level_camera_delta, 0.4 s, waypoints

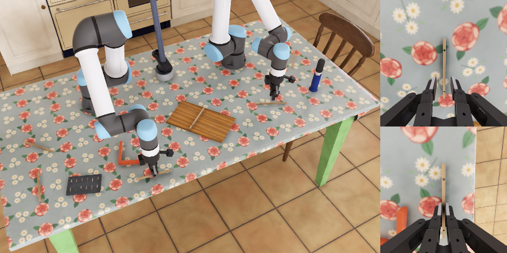R -180 1349 981, 1 100 0, 31 -1 -95, 5. L 411 1325 1449, 0 100 0, 3 0 -100, 28. Camera 2151, -1 73 68, 100 1 0

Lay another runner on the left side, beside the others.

R525444534500489500495 L500500500
